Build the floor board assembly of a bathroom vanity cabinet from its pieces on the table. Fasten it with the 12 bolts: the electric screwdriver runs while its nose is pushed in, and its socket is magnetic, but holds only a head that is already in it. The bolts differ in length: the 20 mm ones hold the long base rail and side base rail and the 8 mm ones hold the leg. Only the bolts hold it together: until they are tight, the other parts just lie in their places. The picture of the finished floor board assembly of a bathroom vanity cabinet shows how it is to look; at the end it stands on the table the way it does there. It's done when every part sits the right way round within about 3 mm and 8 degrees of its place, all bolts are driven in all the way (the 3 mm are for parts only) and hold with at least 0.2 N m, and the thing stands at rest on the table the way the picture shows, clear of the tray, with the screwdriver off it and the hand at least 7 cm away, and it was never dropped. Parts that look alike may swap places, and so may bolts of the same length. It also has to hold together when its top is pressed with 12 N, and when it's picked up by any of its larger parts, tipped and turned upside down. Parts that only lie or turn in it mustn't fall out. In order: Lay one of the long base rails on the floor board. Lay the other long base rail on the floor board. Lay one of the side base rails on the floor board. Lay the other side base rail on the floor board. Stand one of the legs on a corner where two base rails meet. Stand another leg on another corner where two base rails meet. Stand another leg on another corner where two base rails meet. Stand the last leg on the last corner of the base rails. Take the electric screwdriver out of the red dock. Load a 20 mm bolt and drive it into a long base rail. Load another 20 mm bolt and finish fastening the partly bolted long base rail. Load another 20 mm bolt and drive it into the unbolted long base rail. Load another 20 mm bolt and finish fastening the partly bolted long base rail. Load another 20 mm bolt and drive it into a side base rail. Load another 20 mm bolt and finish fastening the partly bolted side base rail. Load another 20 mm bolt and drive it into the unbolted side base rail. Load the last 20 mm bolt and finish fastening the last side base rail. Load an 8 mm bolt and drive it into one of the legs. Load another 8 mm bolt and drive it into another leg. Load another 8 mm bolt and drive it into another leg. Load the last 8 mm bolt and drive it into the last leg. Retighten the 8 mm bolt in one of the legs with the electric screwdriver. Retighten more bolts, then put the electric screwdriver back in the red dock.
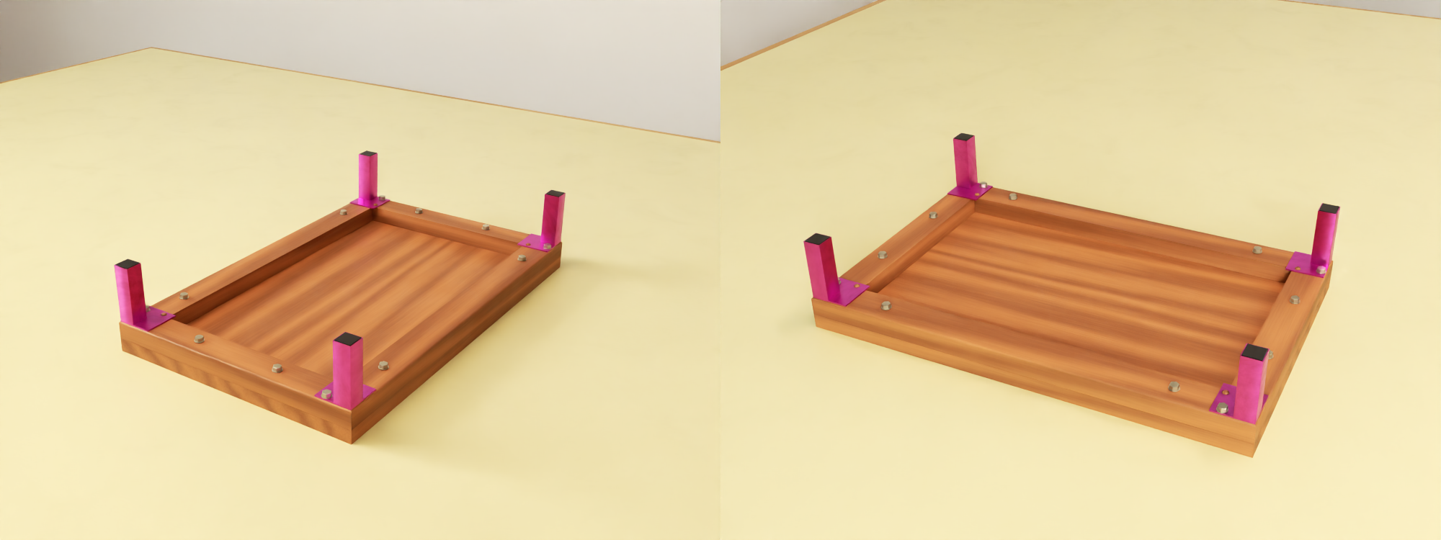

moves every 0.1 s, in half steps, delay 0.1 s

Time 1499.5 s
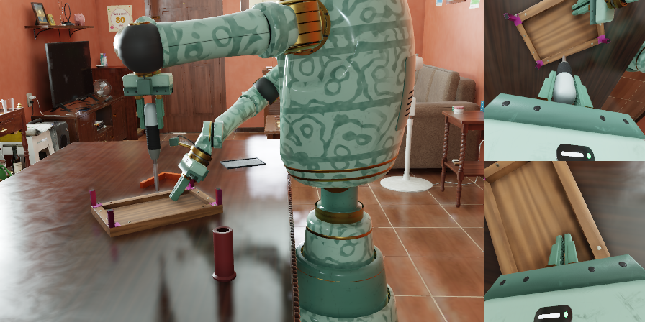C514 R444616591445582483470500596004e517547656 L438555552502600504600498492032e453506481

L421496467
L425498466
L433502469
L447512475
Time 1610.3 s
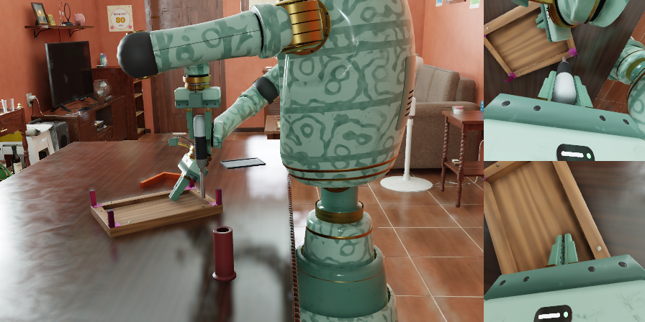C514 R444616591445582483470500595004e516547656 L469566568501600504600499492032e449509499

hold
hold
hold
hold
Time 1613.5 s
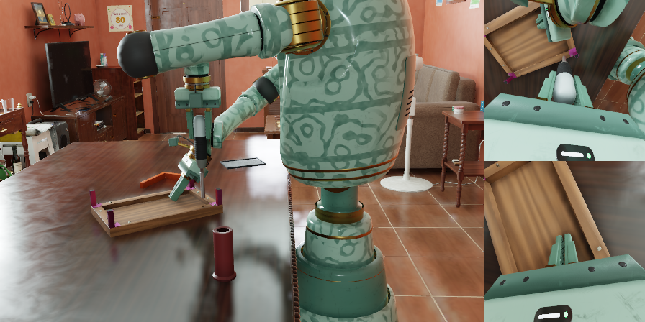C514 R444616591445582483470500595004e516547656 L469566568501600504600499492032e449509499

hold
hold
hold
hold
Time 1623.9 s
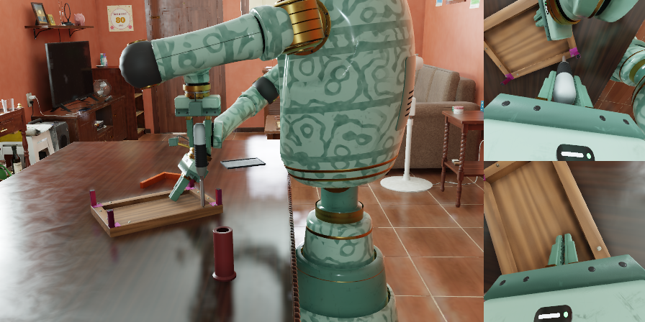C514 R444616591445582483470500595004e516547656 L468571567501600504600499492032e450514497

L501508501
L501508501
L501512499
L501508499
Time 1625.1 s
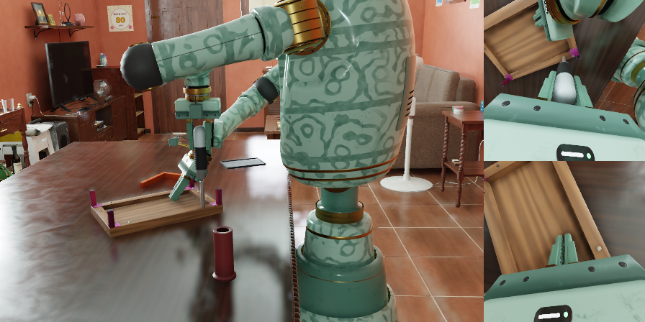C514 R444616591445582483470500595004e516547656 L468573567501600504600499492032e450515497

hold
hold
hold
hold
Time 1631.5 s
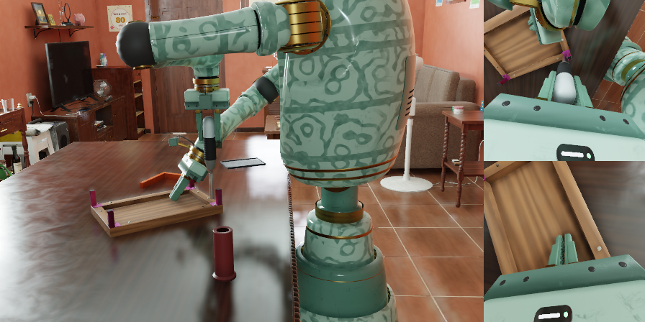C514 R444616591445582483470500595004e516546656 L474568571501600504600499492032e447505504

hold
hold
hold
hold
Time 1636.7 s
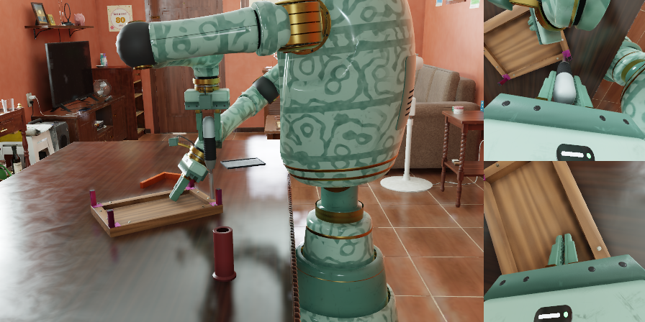C514 R444616591445582483470500595004e516546656 L474568571501600504600499492032e447505504

hold
hold
hold
hold
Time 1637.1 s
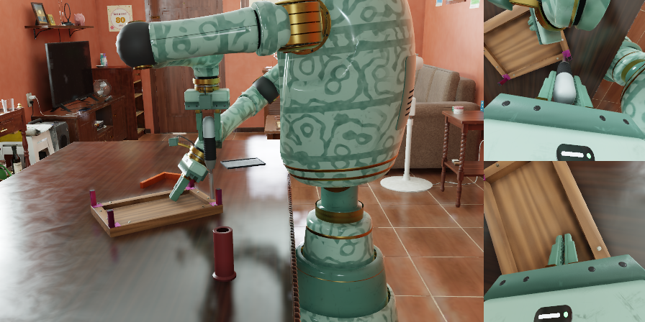C514 R444616591445582483470500595004e516546656 L474568571501600504600499492032e447505504

hold
hold
hold
hold
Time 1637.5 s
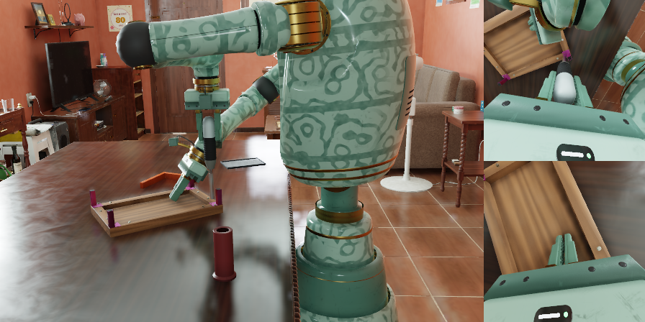C514 R444616591445582483470500595004e516546656 L474568571501600504600499492032e447505504

hold
hold
hold
hold
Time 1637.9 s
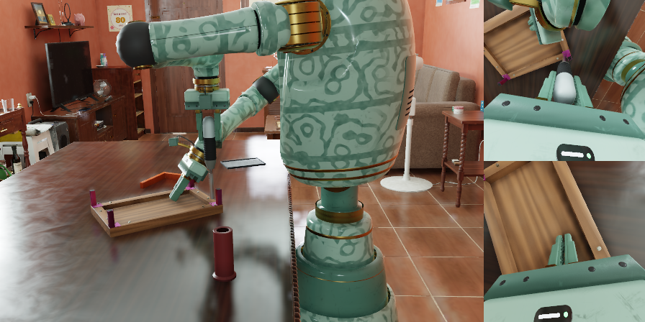C514 R444616591445582483470500595004e516546656 L474568571501600504600499492032e447505504

hold
hold
hold
hold
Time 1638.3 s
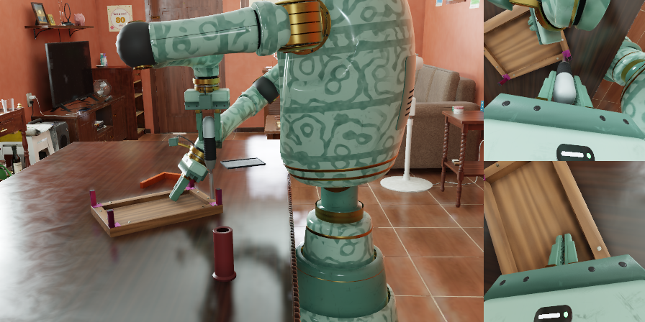C514 R444616591445582483470500595004e516546656 L474568571501600504600499492032e447505504

hold
hold
hold
hold
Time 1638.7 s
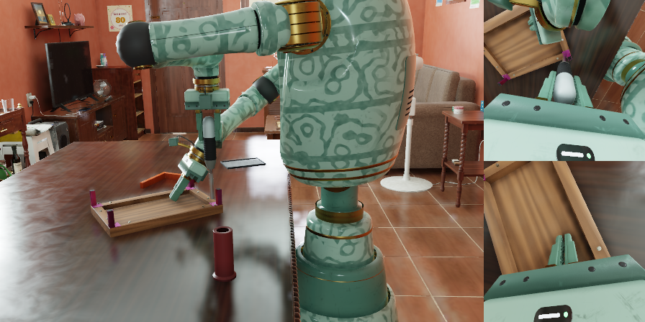C514 R444616591445582483470500595004e516546656 L474568571501600504600499492032e447505504

hold
hold
hold
hold
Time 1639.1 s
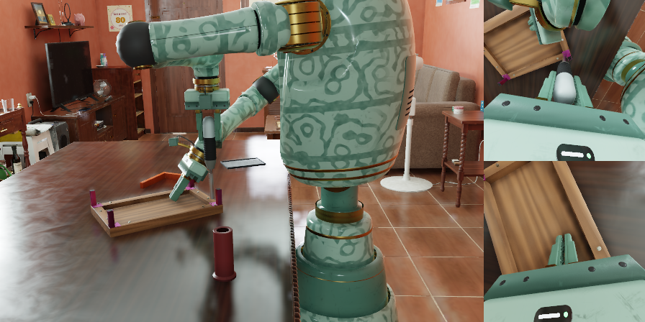C514 R444616591445582483470500595004e516546656 L474568571501600504600499492032e447505504

hold
hold
hold
hold
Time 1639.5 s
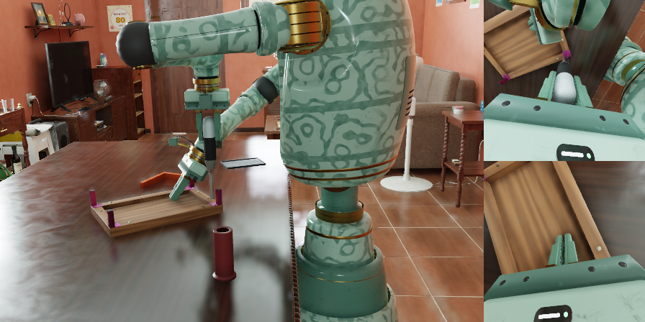C514 R444616591445582483470500595004e516546656 L474568571501600504600499492032e447505504

hold
hold
hold
hold
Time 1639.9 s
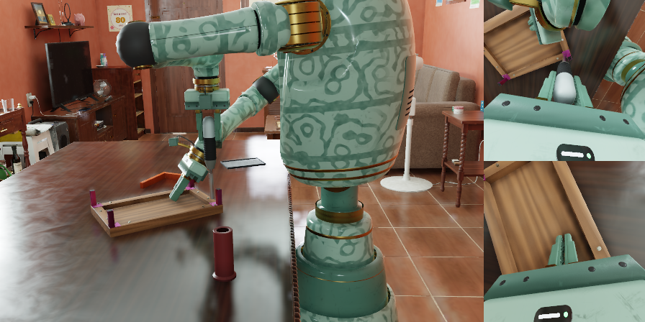C514 R444616591445582483470500595004e516546656 L474568571501600504600499492032e447505504

hold
hold
hold
hold
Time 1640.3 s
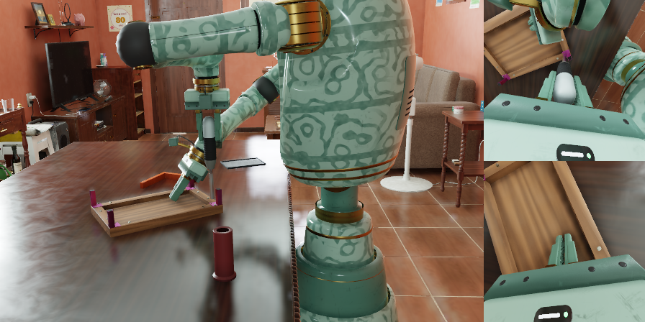C514 R444616591445582483470500595004e516546656 L474568571501600504600499492032e447505504

hold
hold
hold
hold
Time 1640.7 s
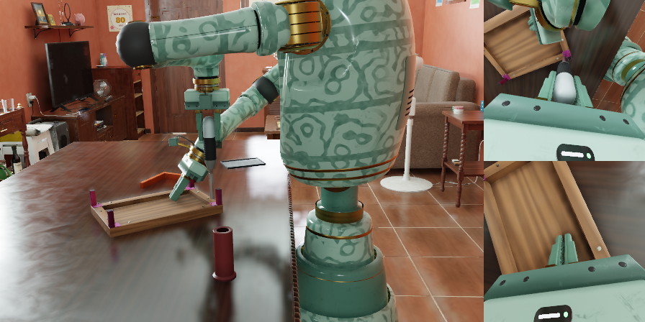C514 R444616591445582483470500595004e516546656 L474568571501600504600499492032e447505504

hold
hold
hold
hold
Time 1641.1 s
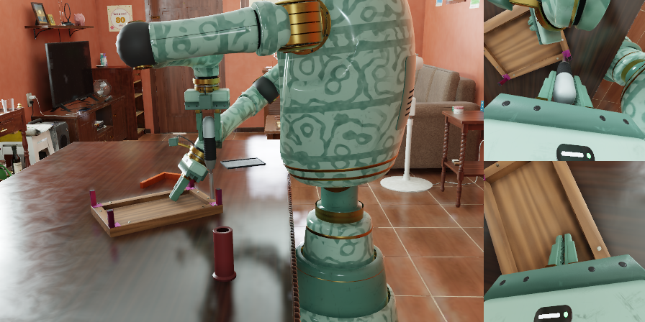C514 R444616591445582483470500595004e516546656 L474568571501600504600499492032e447505504

hold
hold
hold
hold
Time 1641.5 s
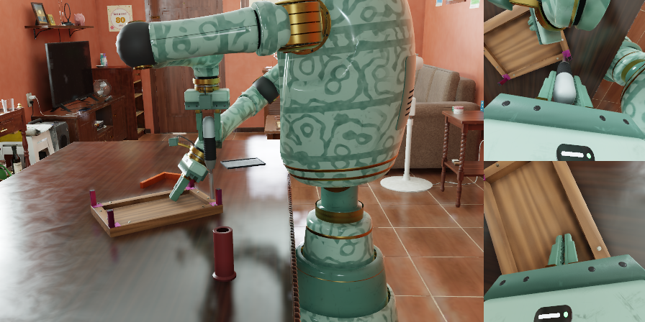C514 R444616591445582483470500595004e516546656 L474568571501600504600499492032e447505504

hold
hold
hold
hold
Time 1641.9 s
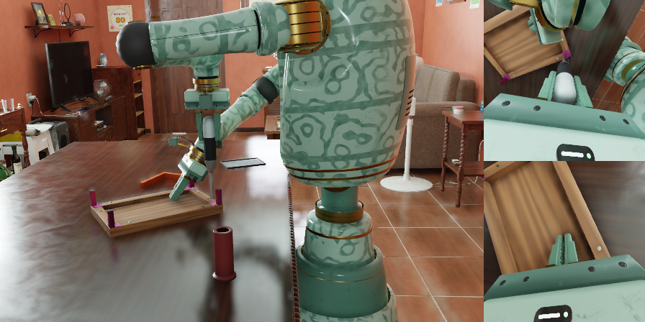C514 R444616591445582483470500595004e516546656 L474568571501600504600499492032e447505504

hold
hold
hold
hold
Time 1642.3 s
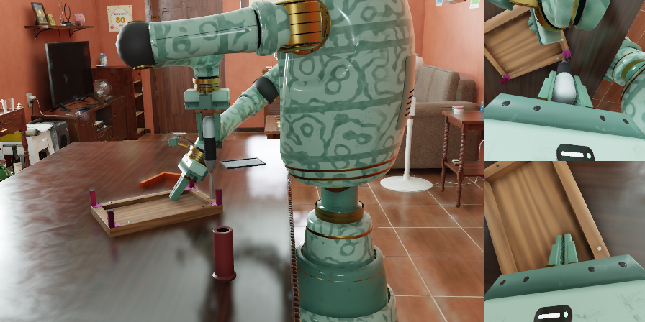C514 R444616591445582483470500595004e516546656 L474568571501600504600499492032e447505504

hold
hold
hold
hold
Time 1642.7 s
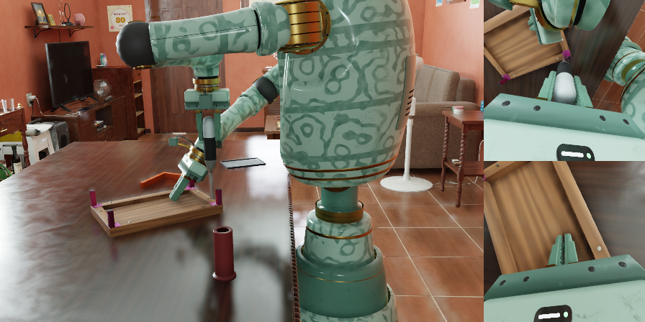C514 R444616591445582483470500595004e516546656 L474568571501600504600499492032e447505504

hold
hold
hold
hold
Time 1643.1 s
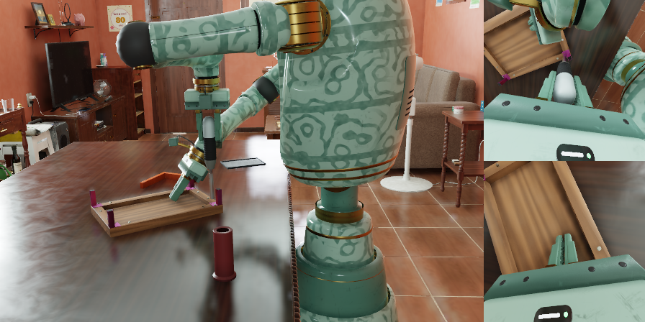C514 R444616591445582483470500595004e516546656 L474568571501600504600499492032e447505504

hold
hold
hold
hold
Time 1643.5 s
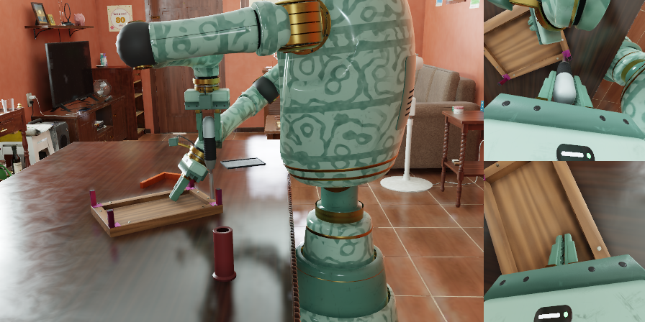C514 R444616591445582483470500595004e516546656 L474568571501600504600499492032e447505504

hold
hold
hold
hold
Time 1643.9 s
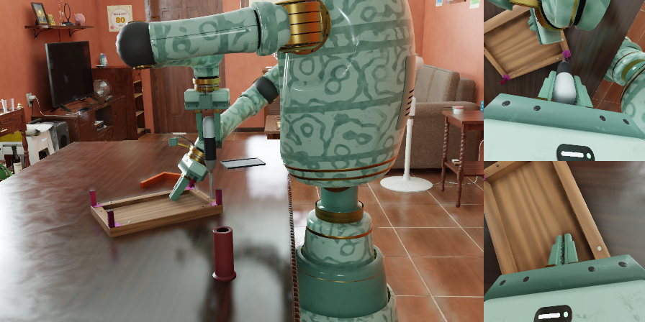C514 R444616591445582483470500595004e516546656 L474568571501600504600499492032e447505504

hold
hold
hold
hold
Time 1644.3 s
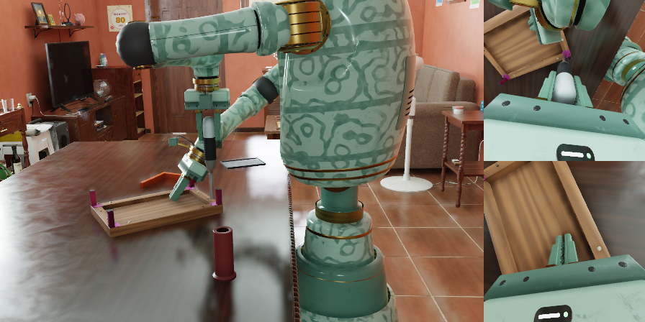C514 R444616591445582483470500595004e516546656 L474568571501600504600499492032e447505504

hold
hold
hold
hold
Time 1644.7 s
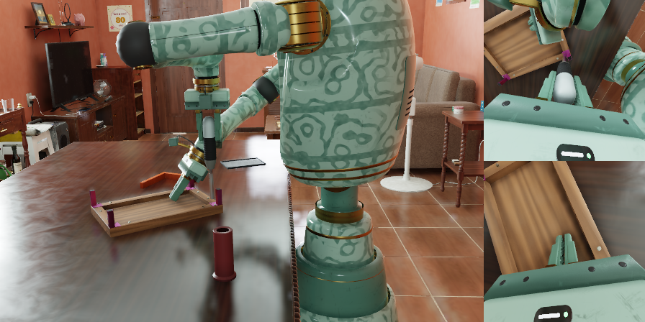C514 R444616591445582483470500595004e516546656 L474568571501600504600499492032e447505504

hold
hold
hold
hold
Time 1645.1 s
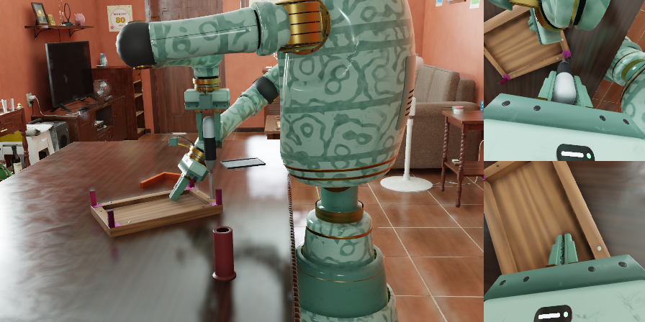C514 R444616591445582483470500595004e516546656 L474568571501600504600499492032e447505504

hold
hold
hold
hold
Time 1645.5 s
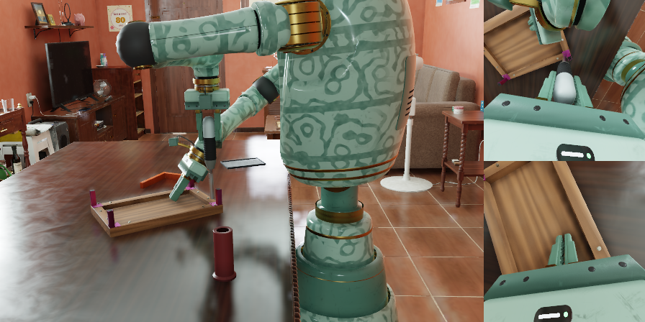C514 R444616591445582483470500595004e516546656 L474568571501600504600499492032e447505504

hold
hold
hold
hold
